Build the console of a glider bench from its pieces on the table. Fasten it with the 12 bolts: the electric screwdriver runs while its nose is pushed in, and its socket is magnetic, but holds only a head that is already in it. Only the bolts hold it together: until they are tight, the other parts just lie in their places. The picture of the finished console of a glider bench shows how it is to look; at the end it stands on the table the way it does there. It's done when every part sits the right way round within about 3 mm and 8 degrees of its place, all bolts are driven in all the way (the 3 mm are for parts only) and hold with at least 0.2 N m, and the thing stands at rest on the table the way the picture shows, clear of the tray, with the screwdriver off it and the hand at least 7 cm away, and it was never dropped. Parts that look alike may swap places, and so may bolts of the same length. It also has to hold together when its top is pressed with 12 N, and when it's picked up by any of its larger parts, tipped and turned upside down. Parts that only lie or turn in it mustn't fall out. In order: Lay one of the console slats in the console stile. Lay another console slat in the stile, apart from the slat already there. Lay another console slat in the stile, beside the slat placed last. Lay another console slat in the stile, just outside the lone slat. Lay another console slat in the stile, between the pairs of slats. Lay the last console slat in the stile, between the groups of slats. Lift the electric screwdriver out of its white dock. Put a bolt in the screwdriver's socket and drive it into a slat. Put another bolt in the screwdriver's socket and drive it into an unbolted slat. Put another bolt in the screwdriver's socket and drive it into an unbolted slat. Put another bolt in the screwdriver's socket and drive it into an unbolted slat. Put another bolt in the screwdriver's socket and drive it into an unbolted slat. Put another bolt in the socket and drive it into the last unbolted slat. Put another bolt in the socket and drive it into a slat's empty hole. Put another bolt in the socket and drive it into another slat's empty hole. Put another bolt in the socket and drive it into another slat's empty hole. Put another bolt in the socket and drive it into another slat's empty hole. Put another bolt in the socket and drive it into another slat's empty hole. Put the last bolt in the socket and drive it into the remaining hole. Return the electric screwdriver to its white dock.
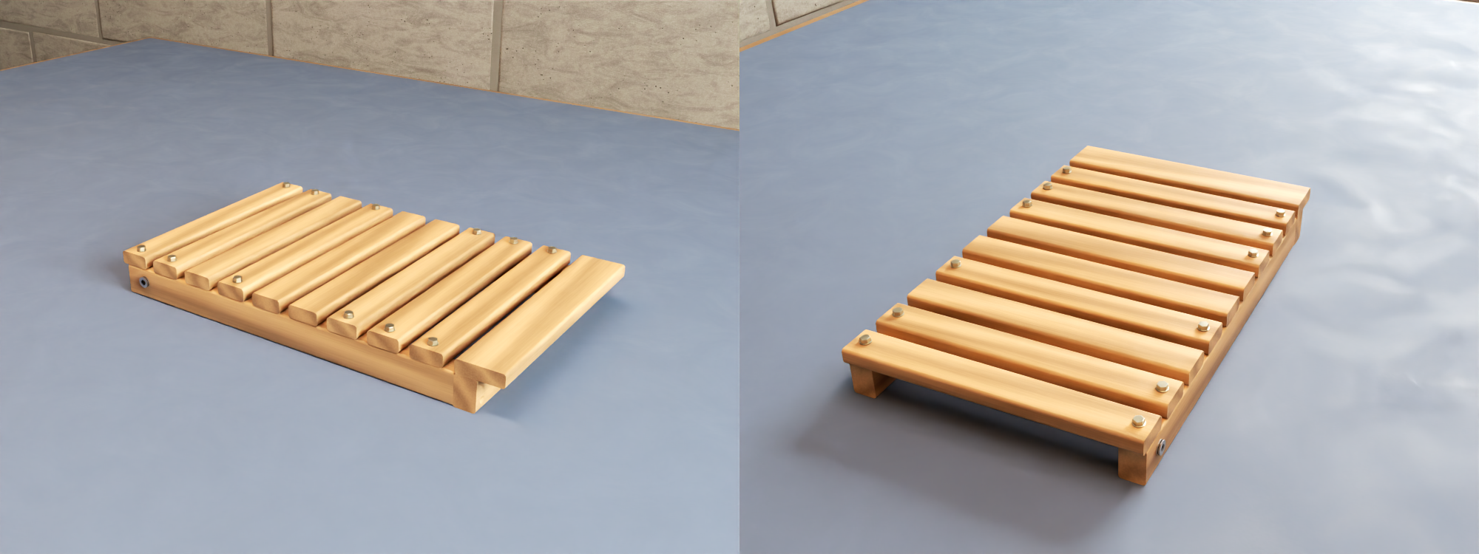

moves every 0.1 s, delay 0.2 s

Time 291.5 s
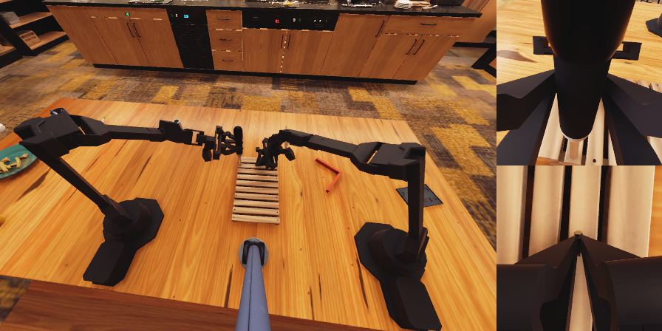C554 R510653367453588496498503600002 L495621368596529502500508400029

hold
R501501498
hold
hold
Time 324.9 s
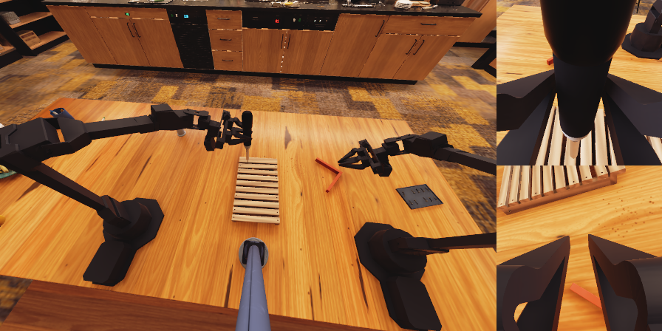C554 R589625349419558506522521595014 L502600359595532494491508401030

R573506504494522477500 L491516503
R574506501493523478500 L494511502
R574506498492523479500 L496504502
R573506495492523480503 L497500502
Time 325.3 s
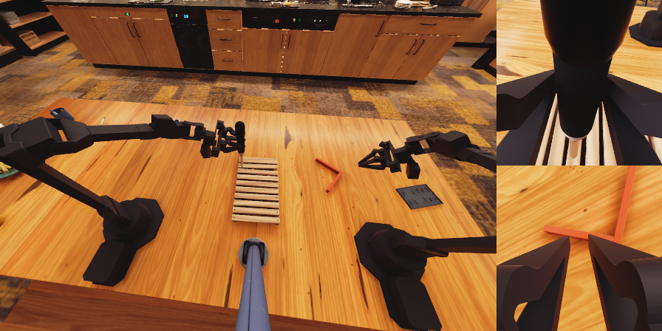C554 R611630350438577515549522584014 L497610360595531497494508401030

R573507492491523480500 L498497501
R574509489490523481500 L498496501
R574509486490523482500
R574510483489523483500
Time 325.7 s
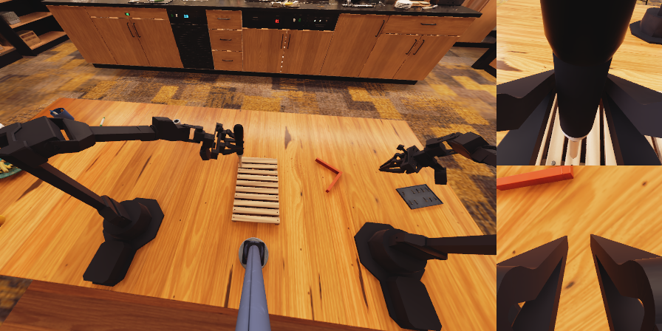C554 R634634348460590518573520566017 L496613360595531497494507400030

R572510479489522484500 L501489501501500497500
R571510476489522484500 L501485500
R568513472489521485500 L501485500502500496500
R565517470490520485500
